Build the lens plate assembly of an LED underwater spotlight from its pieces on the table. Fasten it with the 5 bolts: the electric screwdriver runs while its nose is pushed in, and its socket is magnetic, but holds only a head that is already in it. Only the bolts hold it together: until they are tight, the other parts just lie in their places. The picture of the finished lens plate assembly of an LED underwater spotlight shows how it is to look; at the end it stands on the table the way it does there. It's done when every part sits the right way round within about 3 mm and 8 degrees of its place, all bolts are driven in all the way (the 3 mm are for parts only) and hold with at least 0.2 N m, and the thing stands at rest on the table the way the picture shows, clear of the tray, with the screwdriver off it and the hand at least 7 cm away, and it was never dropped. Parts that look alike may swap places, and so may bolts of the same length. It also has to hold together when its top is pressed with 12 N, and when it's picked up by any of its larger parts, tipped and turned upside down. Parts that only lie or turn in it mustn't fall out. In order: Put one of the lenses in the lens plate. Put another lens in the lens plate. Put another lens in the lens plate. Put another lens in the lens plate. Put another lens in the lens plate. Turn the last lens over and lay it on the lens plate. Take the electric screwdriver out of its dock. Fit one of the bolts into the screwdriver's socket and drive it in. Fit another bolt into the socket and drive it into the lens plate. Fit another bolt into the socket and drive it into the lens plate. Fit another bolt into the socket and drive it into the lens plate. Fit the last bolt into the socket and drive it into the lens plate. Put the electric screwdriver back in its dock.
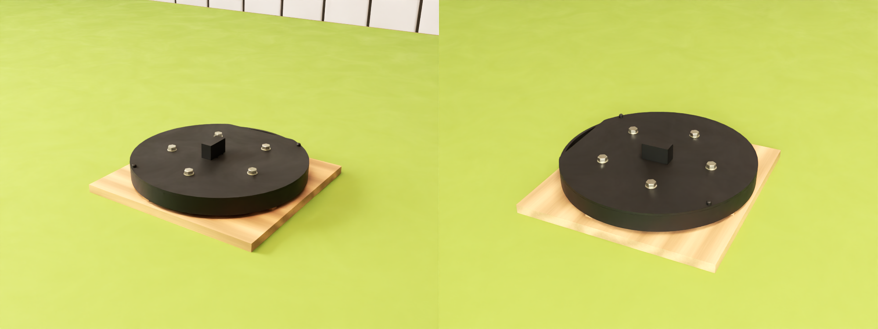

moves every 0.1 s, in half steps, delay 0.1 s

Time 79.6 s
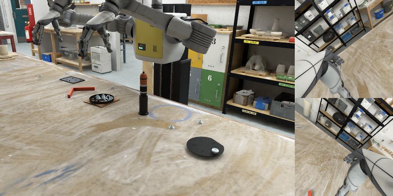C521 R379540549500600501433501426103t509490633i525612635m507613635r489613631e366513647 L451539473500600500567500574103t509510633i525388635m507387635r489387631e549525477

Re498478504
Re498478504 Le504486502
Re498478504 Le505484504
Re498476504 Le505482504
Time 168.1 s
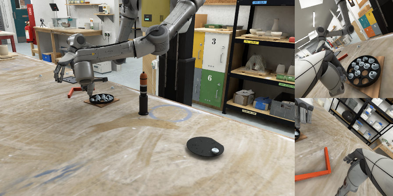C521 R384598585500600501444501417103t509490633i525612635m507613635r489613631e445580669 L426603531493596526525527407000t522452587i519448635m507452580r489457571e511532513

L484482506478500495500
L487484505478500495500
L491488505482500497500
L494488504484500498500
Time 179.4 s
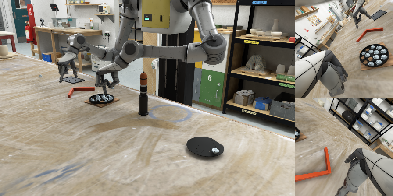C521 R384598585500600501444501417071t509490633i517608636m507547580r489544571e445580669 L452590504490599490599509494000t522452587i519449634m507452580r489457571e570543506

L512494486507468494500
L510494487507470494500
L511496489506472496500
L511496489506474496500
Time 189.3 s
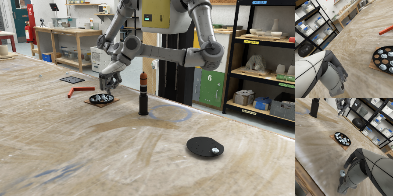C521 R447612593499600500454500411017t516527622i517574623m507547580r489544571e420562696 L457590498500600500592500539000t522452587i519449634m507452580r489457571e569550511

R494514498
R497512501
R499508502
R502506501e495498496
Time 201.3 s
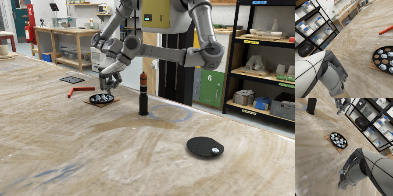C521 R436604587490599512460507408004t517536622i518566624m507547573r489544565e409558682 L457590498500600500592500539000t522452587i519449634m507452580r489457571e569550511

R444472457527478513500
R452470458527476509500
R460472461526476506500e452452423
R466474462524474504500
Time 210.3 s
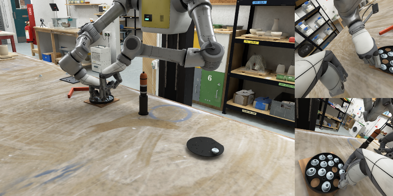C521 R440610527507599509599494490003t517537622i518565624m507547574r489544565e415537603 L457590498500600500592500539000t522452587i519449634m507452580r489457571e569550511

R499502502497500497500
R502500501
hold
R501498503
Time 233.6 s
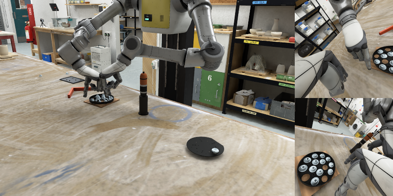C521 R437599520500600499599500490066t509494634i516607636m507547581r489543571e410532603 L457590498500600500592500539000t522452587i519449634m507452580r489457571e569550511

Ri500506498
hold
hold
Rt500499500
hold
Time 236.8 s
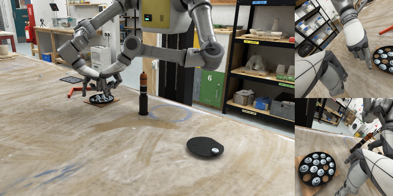C521 R436599522500600499599500486059t510499634i517602637m507547581r489543571e408533607 L458590498500600500592500539000t522452587i519449634m507452580r489457571e569550511

R475490548496520500500t502510498
R468490560494526500500t502510494i499495499e448512589
R464490571493532497500t502510491i499493496
R460488579493534497500t503510491i500490493
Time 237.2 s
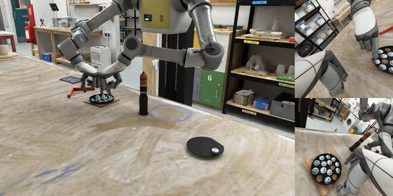C521 R430597533499600495595499469041t513513628i516594635m507547581r489543571e397535625 L457590498500600500592500539000t522452587i519449634m507452580r489457571e569550511

R459488583493536497500t501504495i500490490
R459488583493538497500t501503497i501491492
R457488582493538497500i500496495
R455488581492536499500i500497498
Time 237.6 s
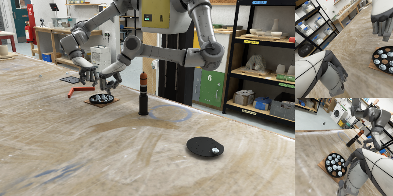C521 R421595549499599489583495445029t514519622i517582624m507547581r489543571e390537652 L457590498500600500592500539000t522452587i519449634m507452580r489457571e569550511

R455488581492538499500
R457490582493538497500t500502500
R458490584493538497500t500503502i501495499m500500499
R456488584492536499500t500513499i502485496m500500497r500501497
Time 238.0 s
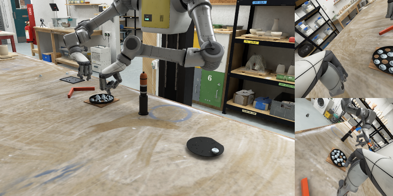C521 R412592566497599484565490425027t515520623i517580623m507547580r489543571e390537678 L457590498500600500592500539000t522452587i519449634m507452580r489457571e569550511

R457488582494536500500t501522495i504477491m500500496r500500497
R457490582494538500500t502525491i504477490r500500497
R457492582492538499500t499497500i498507504m500500502r500500503
R456492579492538499500t498488504r500500503
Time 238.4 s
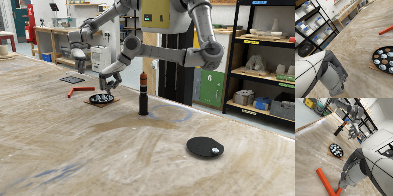C521 R403590583493598480543485411000t519541618i520558616m507547577r489543569e396534701 L457590498500600500592500539000t522452587i519449634m507452580r489457571e569550511

R457492577494538500500i497516507
R460498574496538498500
R463504573499538497500
R466508570502540496500
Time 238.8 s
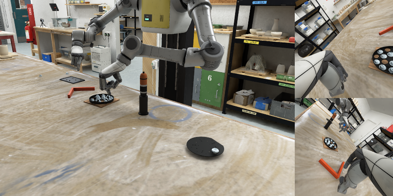C521 R395589598489597480518482403016t516528622i517574623m507547580r489543571e406532718 L457590498500600500592500539000t522452587i519449634m507452580r489457571e569550511

R470510567502540496500
R470512566502540496500e568532546
R469514565502538494500
R469512565504538495500
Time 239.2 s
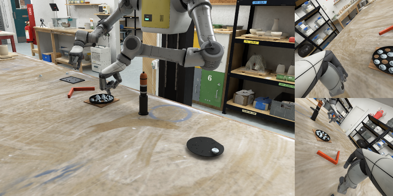C521 R388591612489598483490482402016t516528623i517574623m507547580r489543571e419536729 L457590498500600500592500539000t522452587i519449634m507452580r489457571e569550511

R466512566504540495500
R467512564504540495500
R466512566504540495500
R466512566504540495500
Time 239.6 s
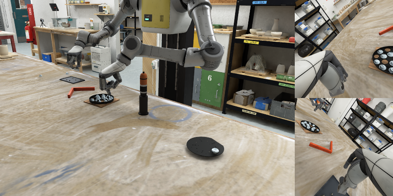C521 R381593625489599488463485408016t516528623i517574623m507547580r489543571e430540735 L457590498500600500592500539000t522452587i519449634m507452580r489457571e569550511

R466512566504540495500
R468512567504538495500
R467512569504538495500
R466514570504540495500
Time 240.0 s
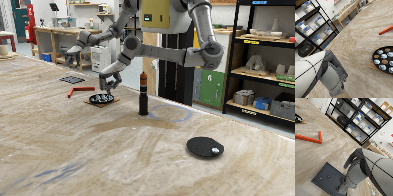C521 R374595639491599493439489422016t516528623i517574623m507547580r489543571e440543737 L457590498500600500592500539000t522452587i519449634m507452580r489457571e569550511

R467514569504540495500
R470514566504540495500
R469512563504538495500
R469514563502538494500
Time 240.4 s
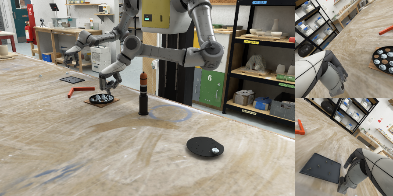C521 R367597652494600497419493441016t516528623i517574623m507547580r489543571e447547737 L457590498500600500592500539000t522452587i519449634m507452580r489457571e569550511

R472512562502536494500
R475512559504534495500
R478510552504532495500
R479510545503528497500
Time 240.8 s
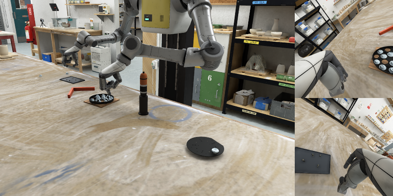C521 R362599664497600499408497462016t516528623i517574623m507547580r489543571e450551736 L457590498500600500592500539000t522452587i519449634m507452580r489457571e569550511

R481512540503524497500
R483518536503520497500
R484522528501514498500
R486526518
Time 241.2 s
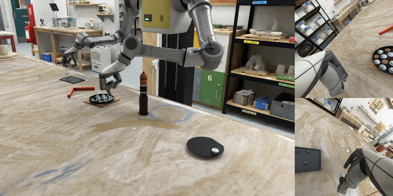C521 R357603671499600500403499475016t516528623i517574623m507547580r489543571e451553734 L457590498500600500592500539000t522452587i519449634m507452580r489457571e569550511

R490522509
R492518503502500501500
R497512501
R500504500
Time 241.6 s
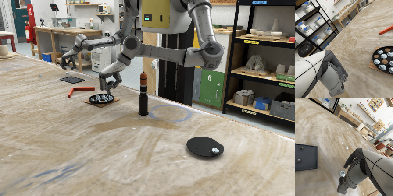C521 R355607672499600500403499476016t516528623i517574623m507547580r489543571e451555732 L457590498500600500592500539000t522452587i519449634m507452580r489457571e569550511

hold
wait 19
R502498501
R498502504
R495506507
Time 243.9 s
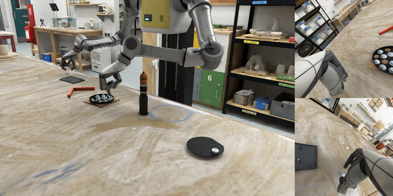C521 R355608672499600501403499476016t516528623i517574623m507547580r489543571e451555732 L457590498500600500592500539000t522452587i519449634m507452580r489457571e569550511

R491512507
R486516507
R484520506
R486518507
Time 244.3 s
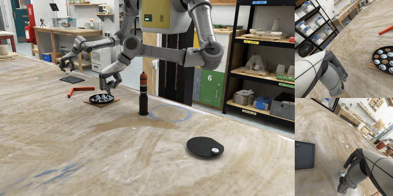C521 R352611674499600501403499476016t516528623i517574623m507547580r489543571e449555731 L457590498500600500592500539000t522452587i519449634m507452580r489457571e569550511

R491516507
R494512504
R497510501
R500508500
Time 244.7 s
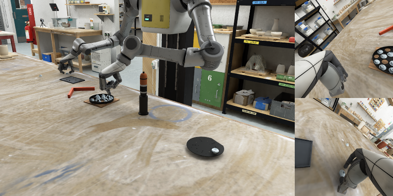C521 R350615675499600501403499476016t516528623i517574623m507547580r489543571e448556730 L457590498500600500592500539000t522452587i519449634m507452580r489457571e569550511

hold
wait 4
Rt500502500i500499500
Rt501505500i501495500
Ri501492500
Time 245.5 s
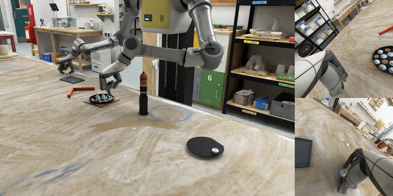C521 R350615674499600501403499476015t516528622i518573623m507547580r489543571e448556729 L457590498500600500592500539000t522452587i519449634m507452580r489457571e569550511

Rt501505500i501496500
Rt501504500i500496500
Rt501504500i500496500
Rt501504501i500496501
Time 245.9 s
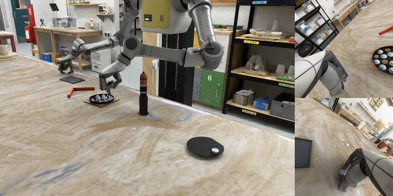C521 R350615674499600501403499476007t517533622i518568623m507547580r489543571e448556729 L457590498500600500592500539000t522452587i519449634m507452580r489457571e569550511

Rt500501500i500499500
Rt500503499i500497499m500500498r500500498
Rm500500496r500500497
Rt500504499i500496499r500500497
Rm500500497r500500497
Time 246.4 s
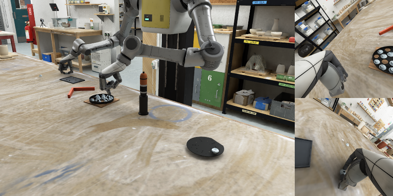C521 R350615674499600500403499476005t517535622i518567623m507547577r489543569e448557729 L457590498500600500592500539000t522452587i519449634m507452580r489457571e569550511

Rm500500497r500500497
Rm500500497r500500497
Rr500501498
R504500502m500501498r500501498
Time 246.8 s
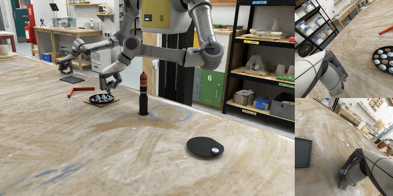C521 R350615674499600501403499476005t517536622i518566623m507547573r489544565e448557729 L457590498500600500592500539000t522452587i519449634m507452580r489457571e569550511

R504492502t500502500r500501499
R504480502
R503464497t500502499m500500501
R510454487500498500500t500503499r500500501
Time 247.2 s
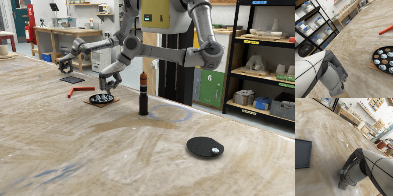C521 R350611674499600501403499476005t517536622i518565623m507548572r489545564e448555731 L457590498500600500592500539000t522452587i519449634m507452580r489457571e569550511

R522460464498492499500
R536468439498486499500
R547476424498482499500
R554478418498482499500
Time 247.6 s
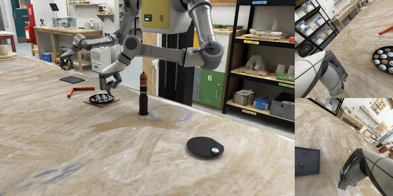C521 R356605663499600500405499468004t517536622i518565623m507548573r489545565e447555731 L457590498500600500592500539000t522452587i519449634m507452580r489457571e569550511

R556480417496482498500
R556480417496482498500m500500501
R552480418496480498500
R550480417496480498500
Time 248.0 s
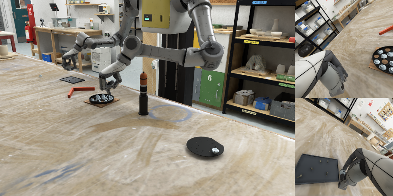C521 R368601646499600498410499456004t517536622i518565623m507548573r489545565e447558727 L457590498500600500592500539000t522452587i519449634m507452580r489457571e569550511

R549480414497482497500
R551480415499482497500
R551478419498480499500
R553476420496480498500
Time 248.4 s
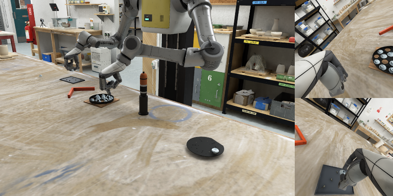C521 R378597628501600497417499444004t517536622i518565623m507548573r489545565e442562720 L457590498500600500592500539000t522452587i519449634m507452580r489457571e569550511

R552478418496482498500
R551482415496482498500
R552490413496480498500
R553500414497480497500
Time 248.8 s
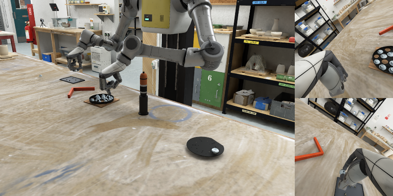C521 R389594610502600495426498433004t517536622i518565623m507548573r489545565e438566709 L457590498500600500592500539000t522452587i519449634m507452580r489457571e569550511

R553506416497482497500
R550508417497482497500
R550508417496480498500e482516438
R553510414496480498500
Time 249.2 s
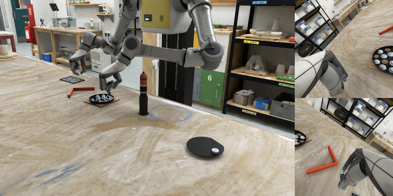C521 R399596592504600494435498424004t517536622i518565623m507548573r489545565e435571697 L457590498500600500592500539000t522452587i519449634m507452580r489457571e569550511

R553510414499482497500
R554510412499482497500
R553508414496480498500
R552508418496480498500
